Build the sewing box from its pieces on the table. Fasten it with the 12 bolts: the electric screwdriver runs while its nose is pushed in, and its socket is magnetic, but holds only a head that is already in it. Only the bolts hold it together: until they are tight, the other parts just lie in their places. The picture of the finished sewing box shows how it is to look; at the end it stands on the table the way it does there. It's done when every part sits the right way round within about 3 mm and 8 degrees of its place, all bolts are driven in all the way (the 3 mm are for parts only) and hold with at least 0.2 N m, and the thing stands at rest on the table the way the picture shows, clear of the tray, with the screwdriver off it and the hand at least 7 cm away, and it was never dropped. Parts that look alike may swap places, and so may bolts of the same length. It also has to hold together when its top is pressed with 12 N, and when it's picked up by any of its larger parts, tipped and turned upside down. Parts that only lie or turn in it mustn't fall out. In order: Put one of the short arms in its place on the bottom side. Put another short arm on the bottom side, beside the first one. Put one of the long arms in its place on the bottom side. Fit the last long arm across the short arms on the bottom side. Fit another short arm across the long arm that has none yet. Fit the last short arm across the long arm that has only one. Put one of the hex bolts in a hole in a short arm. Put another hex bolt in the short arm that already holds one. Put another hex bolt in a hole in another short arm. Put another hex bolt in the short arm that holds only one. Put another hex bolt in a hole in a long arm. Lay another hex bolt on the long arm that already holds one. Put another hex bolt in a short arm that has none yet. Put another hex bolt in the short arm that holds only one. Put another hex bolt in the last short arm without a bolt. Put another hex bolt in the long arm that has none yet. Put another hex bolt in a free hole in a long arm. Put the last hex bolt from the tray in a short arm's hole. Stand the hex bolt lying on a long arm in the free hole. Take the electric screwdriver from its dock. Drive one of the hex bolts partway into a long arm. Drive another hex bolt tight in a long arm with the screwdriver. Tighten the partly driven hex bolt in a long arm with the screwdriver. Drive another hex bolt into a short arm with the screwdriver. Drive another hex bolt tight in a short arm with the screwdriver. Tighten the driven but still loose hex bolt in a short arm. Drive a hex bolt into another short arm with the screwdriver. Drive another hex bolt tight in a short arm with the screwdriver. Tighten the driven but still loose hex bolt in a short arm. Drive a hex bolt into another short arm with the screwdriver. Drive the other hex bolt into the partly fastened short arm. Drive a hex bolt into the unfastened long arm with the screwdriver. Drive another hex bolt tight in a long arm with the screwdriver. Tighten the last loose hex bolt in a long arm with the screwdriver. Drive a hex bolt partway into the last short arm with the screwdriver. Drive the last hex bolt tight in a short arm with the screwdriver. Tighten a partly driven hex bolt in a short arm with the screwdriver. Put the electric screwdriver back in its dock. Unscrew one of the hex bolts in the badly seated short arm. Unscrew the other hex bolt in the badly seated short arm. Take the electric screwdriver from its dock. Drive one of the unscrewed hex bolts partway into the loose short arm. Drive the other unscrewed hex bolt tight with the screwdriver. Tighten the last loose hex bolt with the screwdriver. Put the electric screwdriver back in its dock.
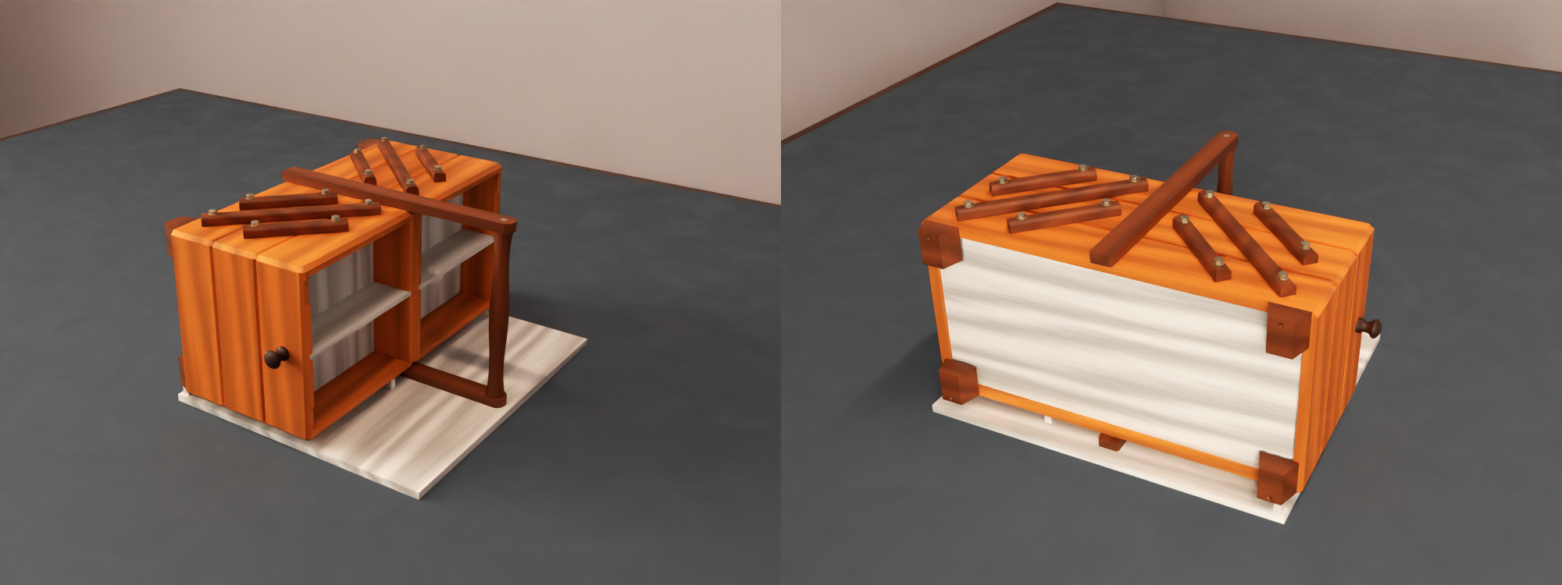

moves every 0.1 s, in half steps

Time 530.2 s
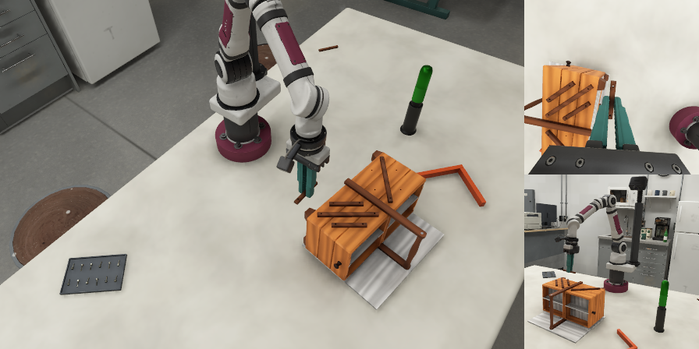C551 R517683385501600495421503561009

R611488524500448497500
R610492526502448499500
R607494529503450498500
R599500532503454498500
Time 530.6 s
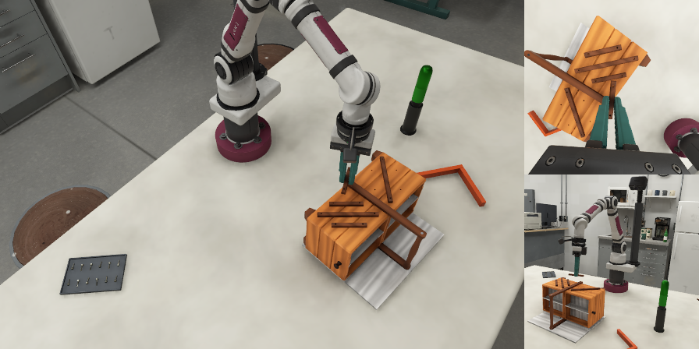C551 R540681391501600497404502529009

R591508533504458499500
R574516528504466502500
R554522523504474502500
R532522514503484500500
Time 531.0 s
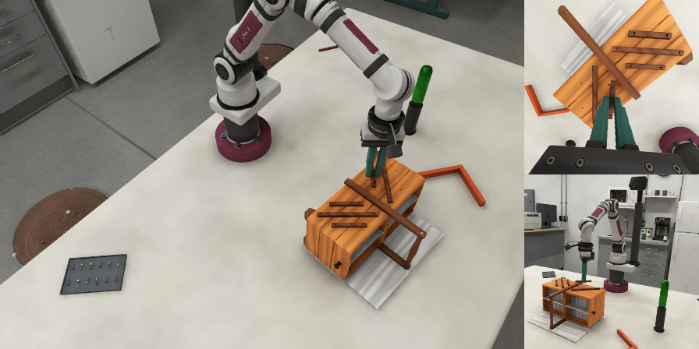C551 R554685397499600500400499506009

R517520507502492499500
R507512503
hold
hold
hold
